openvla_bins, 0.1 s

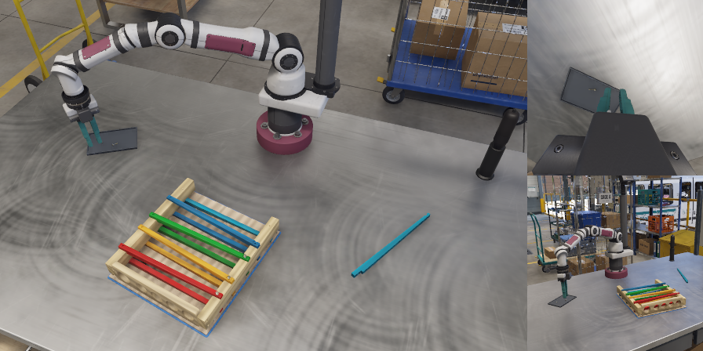R -487 -101 1365, 3 69 73, -85 40 -34, 15. Camera 1741, -2 -68 -73

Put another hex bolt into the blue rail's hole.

124 122 139 128 118 118 48
